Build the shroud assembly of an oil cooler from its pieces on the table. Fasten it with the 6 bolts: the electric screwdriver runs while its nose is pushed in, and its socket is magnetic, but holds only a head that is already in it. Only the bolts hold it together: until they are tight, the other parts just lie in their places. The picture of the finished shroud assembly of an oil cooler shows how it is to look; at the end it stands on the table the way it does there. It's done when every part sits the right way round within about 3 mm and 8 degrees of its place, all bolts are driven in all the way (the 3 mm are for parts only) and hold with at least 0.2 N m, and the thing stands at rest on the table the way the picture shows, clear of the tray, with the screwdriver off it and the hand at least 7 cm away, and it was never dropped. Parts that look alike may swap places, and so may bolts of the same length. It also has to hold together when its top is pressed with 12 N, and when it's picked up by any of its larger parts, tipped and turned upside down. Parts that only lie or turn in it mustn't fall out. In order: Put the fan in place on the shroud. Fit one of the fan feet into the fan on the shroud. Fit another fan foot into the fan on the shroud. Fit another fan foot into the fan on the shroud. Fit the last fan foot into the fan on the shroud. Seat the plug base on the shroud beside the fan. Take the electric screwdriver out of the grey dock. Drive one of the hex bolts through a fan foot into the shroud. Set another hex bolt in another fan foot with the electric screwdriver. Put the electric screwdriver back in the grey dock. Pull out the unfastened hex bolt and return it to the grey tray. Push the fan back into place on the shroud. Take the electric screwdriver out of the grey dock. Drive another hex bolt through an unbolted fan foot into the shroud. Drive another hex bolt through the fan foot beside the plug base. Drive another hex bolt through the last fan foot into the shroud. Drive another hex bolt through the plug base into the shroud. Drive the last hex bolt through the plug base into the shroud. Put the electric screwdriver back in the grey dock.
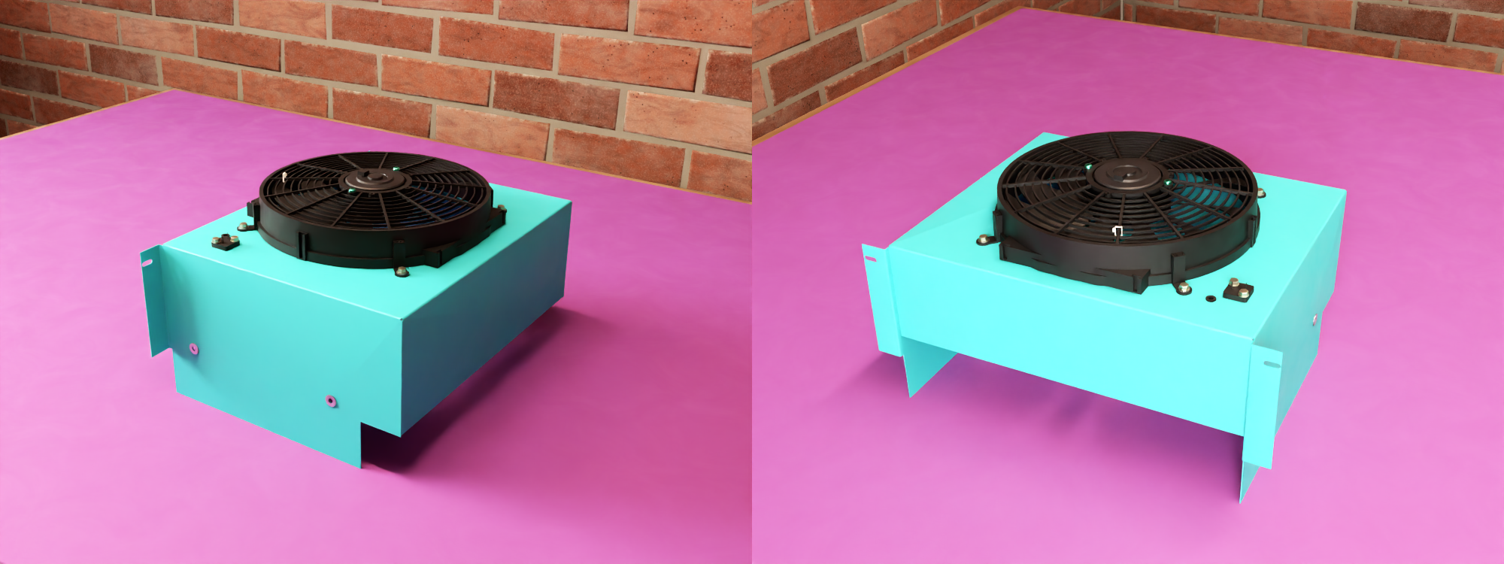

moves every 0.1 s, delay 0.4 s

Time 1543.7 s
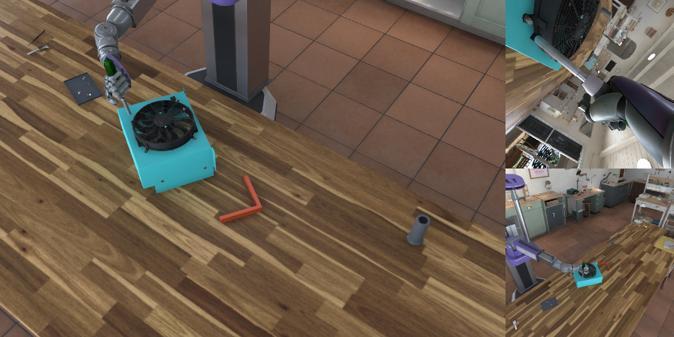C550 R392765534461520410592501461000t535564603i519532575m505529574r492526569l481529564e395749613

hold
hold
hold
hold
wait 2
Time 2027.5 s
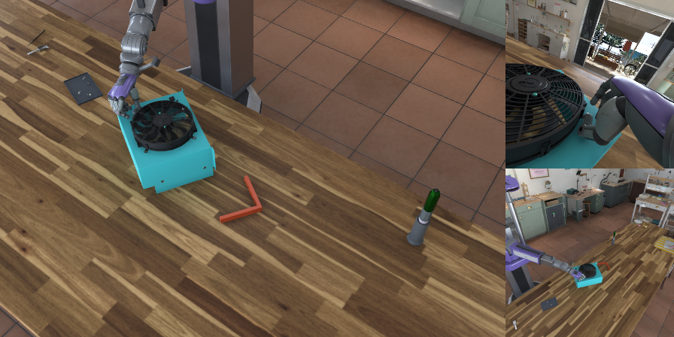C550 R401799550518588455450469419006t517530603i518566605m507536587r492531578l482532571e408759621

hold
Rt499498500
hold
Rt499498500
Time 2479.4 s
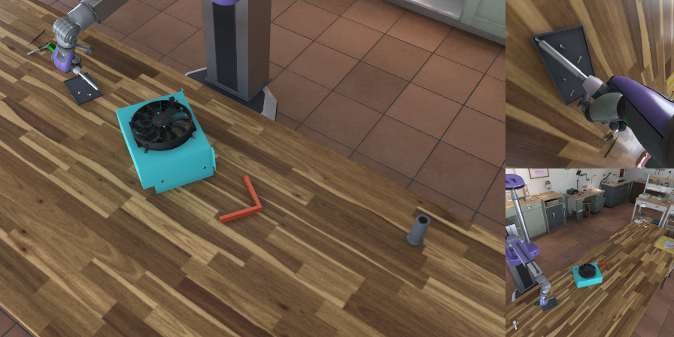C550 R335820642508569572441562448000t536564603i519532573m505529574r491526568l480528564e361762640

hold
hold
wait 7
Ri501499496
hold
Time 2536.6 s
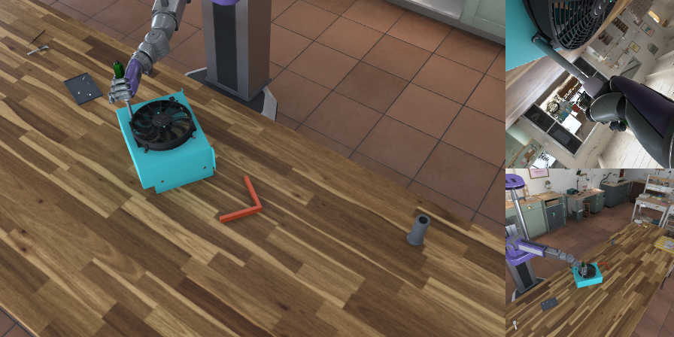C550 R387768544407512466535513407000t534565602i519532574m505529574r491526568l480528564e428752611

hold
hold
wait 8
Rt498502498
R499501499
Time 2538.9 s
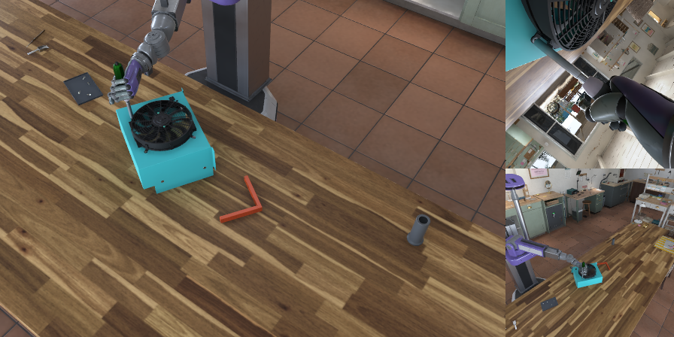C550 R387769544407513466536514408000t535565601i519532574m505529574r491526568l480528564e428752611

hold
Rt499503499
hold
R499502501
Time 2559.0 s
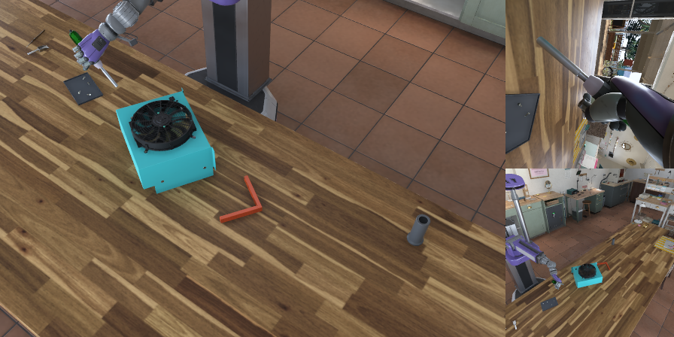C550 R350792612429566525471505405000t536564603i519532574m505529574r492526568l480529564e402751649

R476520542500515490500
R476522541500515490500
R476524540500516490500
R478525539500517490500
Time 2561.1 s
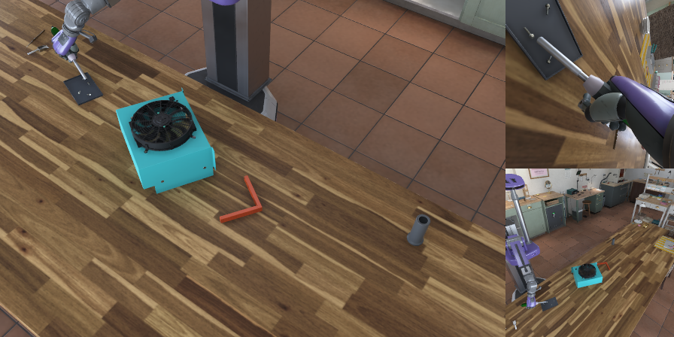C550 R325826662497586551423531445000t536564603i519532574m505529574r492526568l480528564e365766669

Rl501501491
hold
hold
hold
Rl502502492
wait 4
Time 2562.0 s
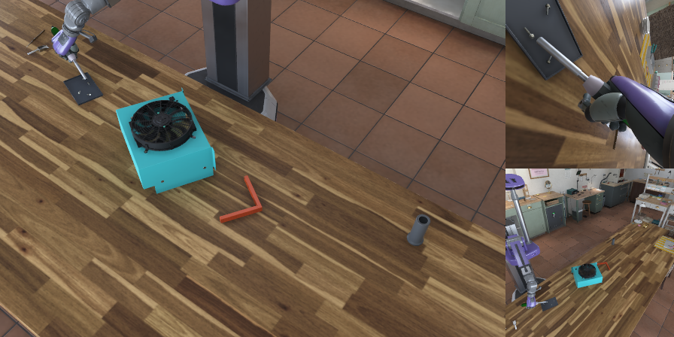C550 R325826662497586551423531445000t536564603i519532574m505529574r491526568l480528564e365766669

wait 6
Rl501502491
hold
hold
hold
hold
hold
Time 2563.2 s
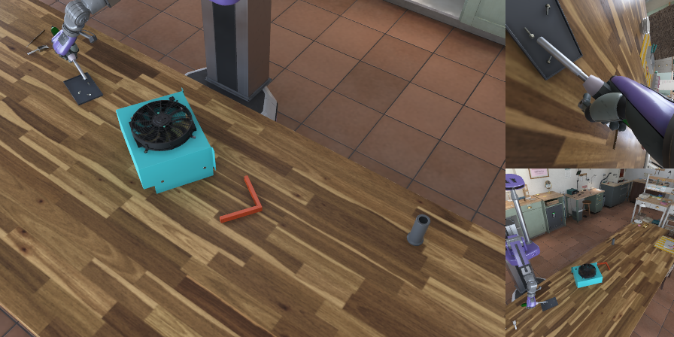C550 R325826662497586551423531445000t536564603i519532574m505529574r491526568l480529564e365766669

Rl502501491
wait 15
Rl502500491
hold
hold
hold
hold
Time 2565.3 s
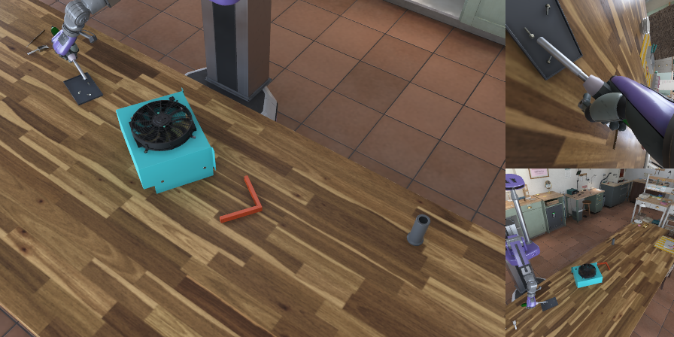C550 R325826662497586551423531445000t536564603i519532574m505529574r491526568l480528564e365766669

hold
R502500500500501500500l501501491
R504504499500502499500
R504507499
R503506499l502502491
R502503498
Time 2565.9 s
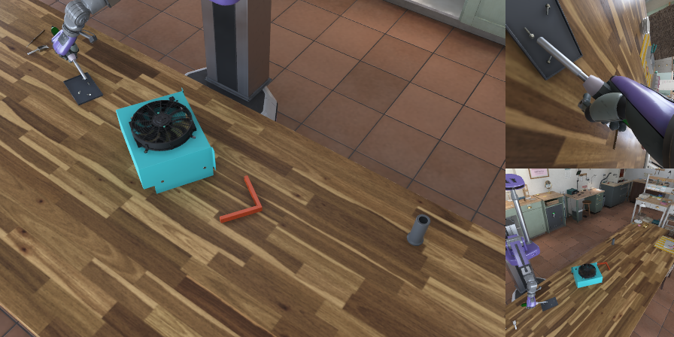C550 R325826662498586551422531445000t536564603i519532574m505529574r491526568l480528564e365766668

R503500497
R504499496
R505499495
R505499494
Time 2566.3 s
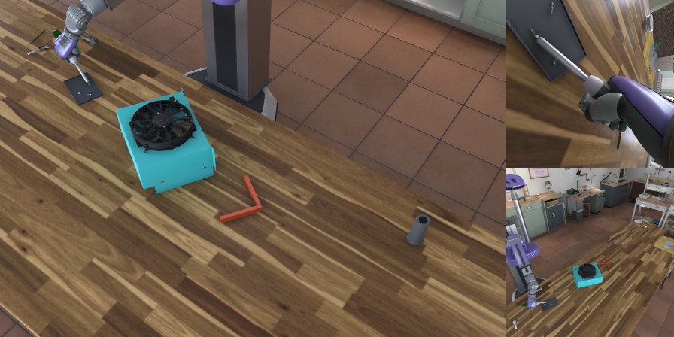C550 R327828661499586552422532446000t536564603i519532574m505529574r491526568l481528564e365768667

R506498493
R507498492
R507499492
R506499492
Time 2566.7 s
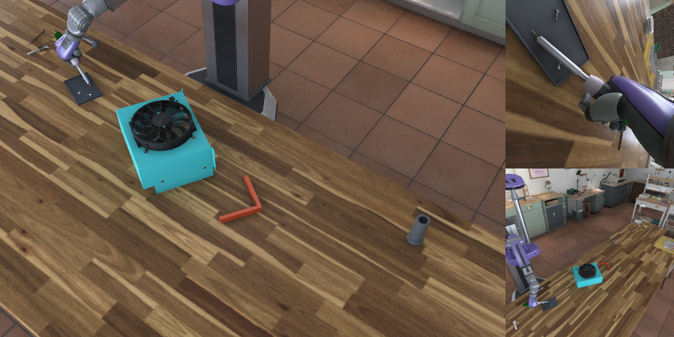C550 R329829659499586552422532446000t536564603i519532574m505529574r491526568l481528564e367768666

R506499492
R507499492
R507499493l501502492
R507498493
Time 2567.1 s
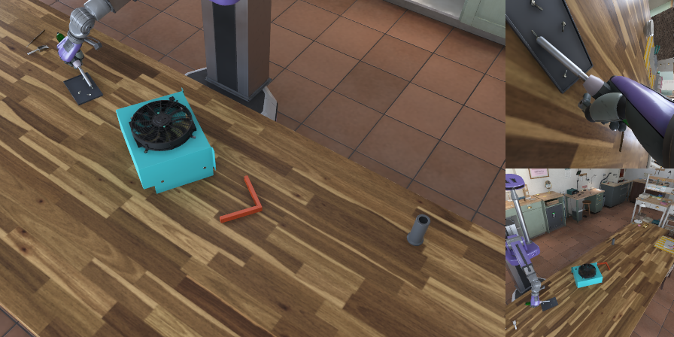C550 R331829655499586552422532446000t536564603i519532574m505529574r491526568l481528564e369768663

R507498492
R507498492
R507499492l502501491
R507499493
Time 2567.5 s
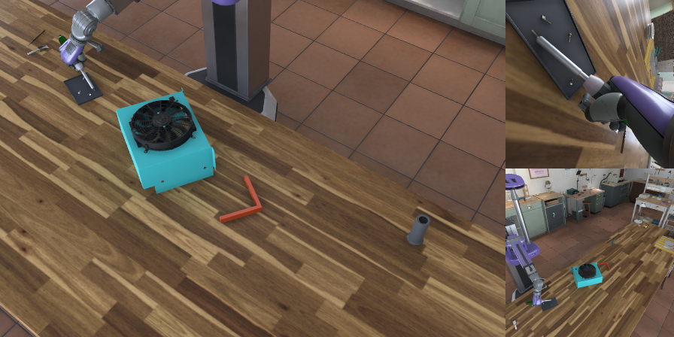C550 R334829652499586552422532446000t536564603i519532574m505529574r491526568l480529565e371768660

R506499493
R504498495
R500498495500498500500
R494499494499493500500
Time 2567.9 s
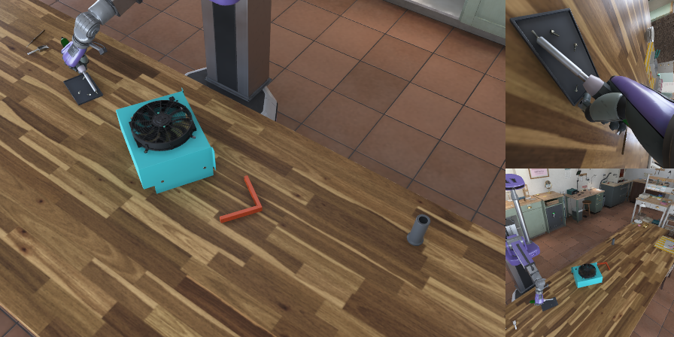C550 R337829648499586552422532446000t536564603i519532574m505529574r491526568l480529564e374768657

R488499491499488500500
R484498488499484500500
R483498484500481500500
R483498482500480500500
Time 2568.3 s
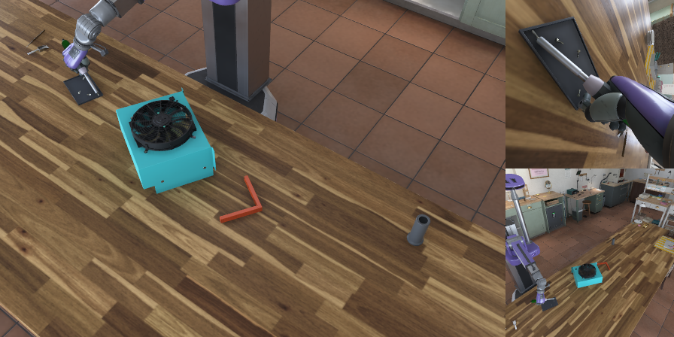C550 R337829645497586551424532443000t536564603i519532574m505529574r491526568l480529564e374768655

R484499481499480500500
R486499481498480500500
R488498481499480500500
R490498481499480501500
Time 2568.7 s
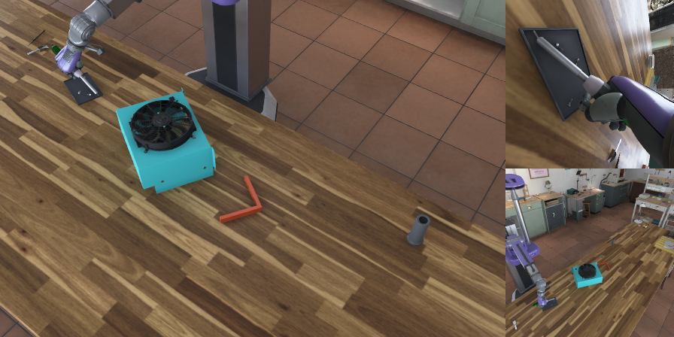C550 R329828639484585550442533425000t536564603i519532574m505529574r491526568l480529564e368768653

R493498480499480500500
R495498480499481500500
R497499481499483500500l502500491
R499499485499487500500
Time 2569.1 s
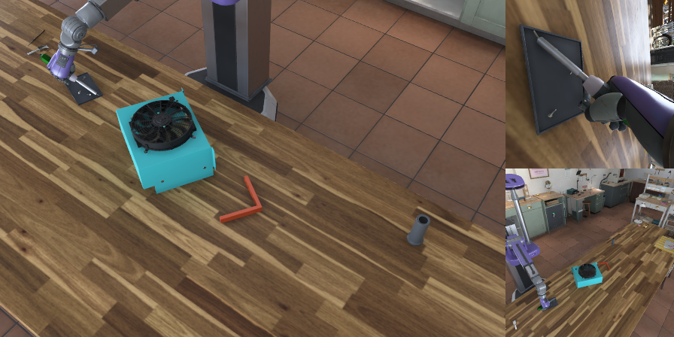C550 R323828630470585543466532412000t536564603i519532574m505529574r491526568l480529564e362769651

R501499492499492499500
R502499500
R503498507499503500500
R502498508499506500500
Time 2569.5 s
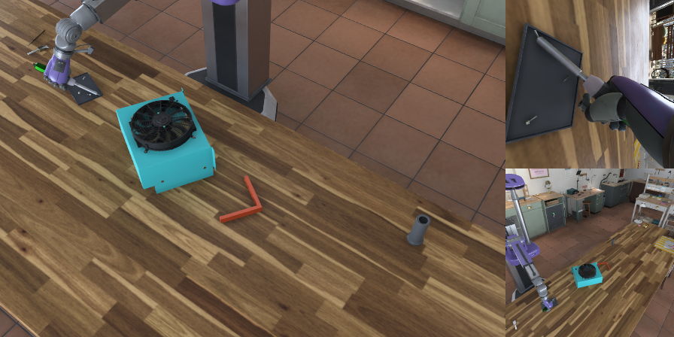C550 R321828622461585534488532406000t536564603i519532574m505529574r491526568l480528564e359769648

R498498506
R496498503l501501491
hold
hold
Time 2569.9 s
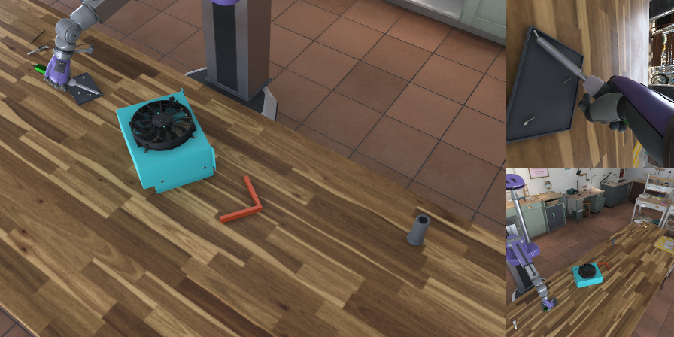C550 R322828623461586534487531406000t536564603i519532574m505529574r491526568l480528564e360769649

R500498500l502502491
hold
hold
hold
hold
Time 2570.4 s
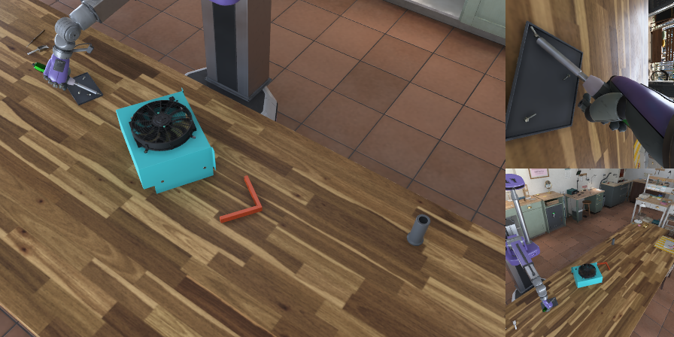C550 R321828624462586534486531406000t536564603i519532574m505529574r491526568l480528564e359769649

hold
hold
Rl501502492
hold
hold
Rl502501491
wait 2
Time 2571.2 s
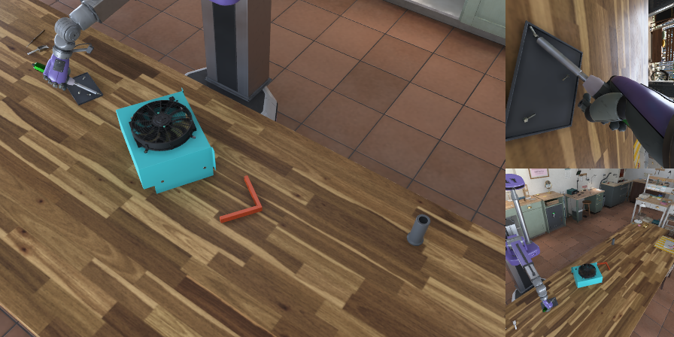C550 R321828623462586534486531406000t536564603i519532574m505529574r491526568l480529564e358769649

hold
hold
hold
hold
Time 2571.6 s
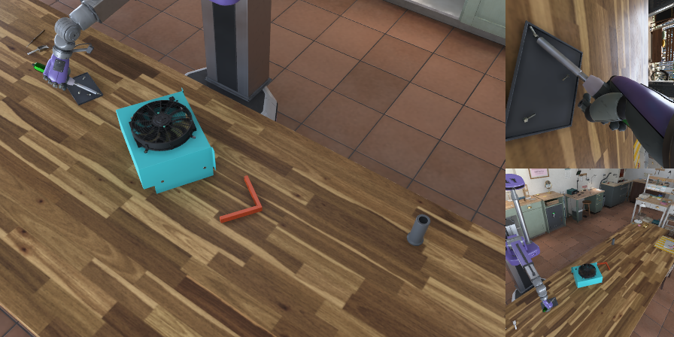C550 R321828623462586534486531406000t536564603i519532574m505529574r491526568l480529564e358769649

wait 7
Rl502500491
hold
hold
hold
hold
hold
hold
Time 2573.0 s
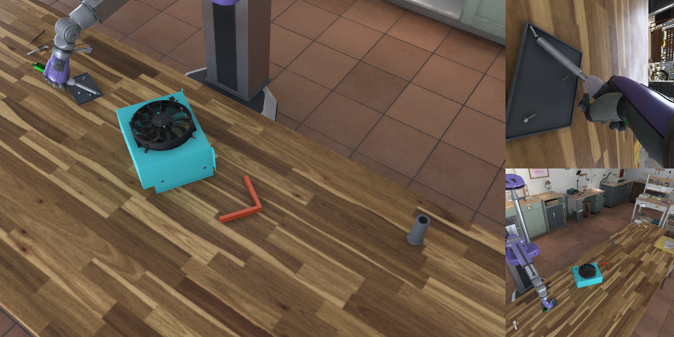C550 R321828623462586534486531406000t536564603i519532574m505529574r491526568l481528564e358769649

Rl502501491
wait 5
Rl502502492
hold
hold
hold
Rl501501491
hold
hold
hold
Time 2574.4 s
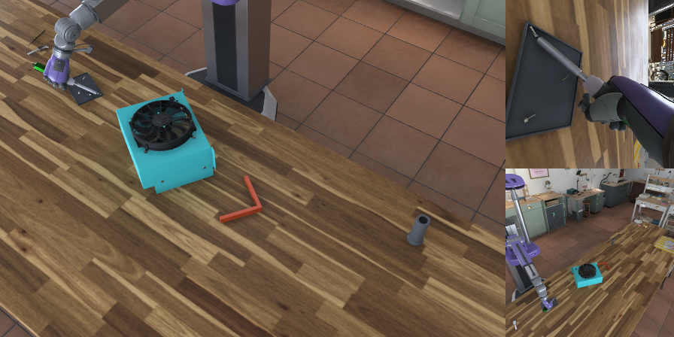C550 R321828623462586534486531406000t536564603i519532574m505529574r491526568l480528564e358769649

hold
hold
hold
hold
hold
Rl502502491
hold
hold
hold
hold
hold
Rl502501491
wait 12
R501498502496500501500
R501498502492500501500
R502498503488499502500
R502498504484498503500
R502498505482499503500
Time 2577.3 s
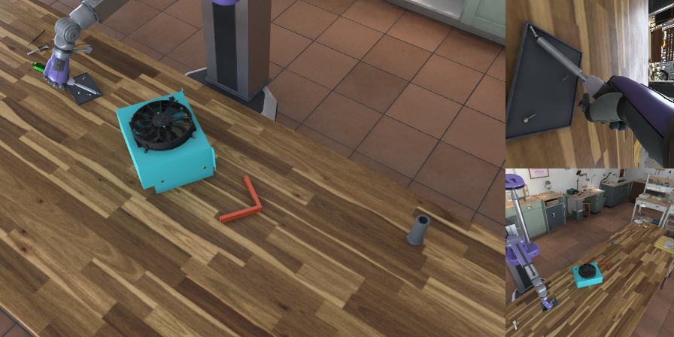C550 R321828623461586533486530405000t536564603i519532574m505529574r491526568l480528564e359769650

R502499504482499503500
R501499503485499503500
R501499503489499502500
R500499503493500501500
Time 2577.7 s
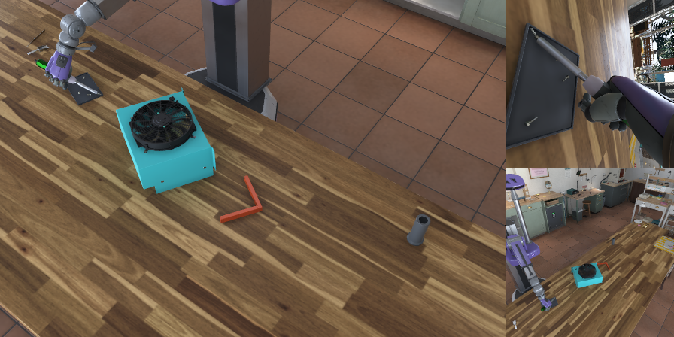C550 R322828624458590514487509401000t536564603i519532574m505529574r491526568l480528564e362772660

hold
hold
hold
hold
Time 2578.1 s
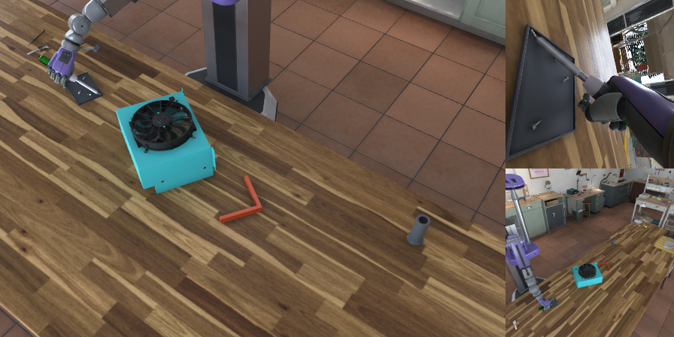C550 R322828624454589499488493401000t536564603i519532574m505529574r491526568l480528564e364776668

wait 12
Rl502500492
hold
hold
Rl502501492
R501498500
R503498501
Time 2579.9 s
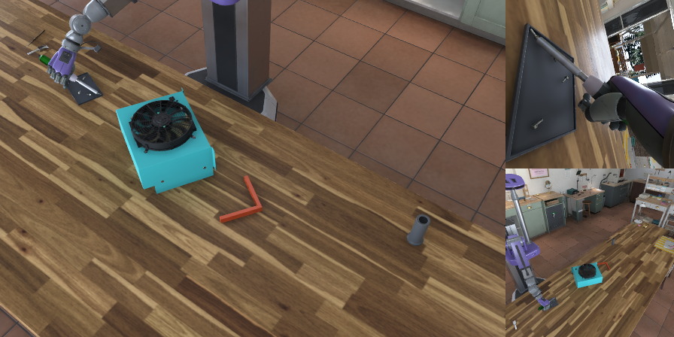C550 R322828624454589498488492401000t536564603i519532574m505529574r491526568l480528564e364776668

R504498501
hold
R502499500
hold
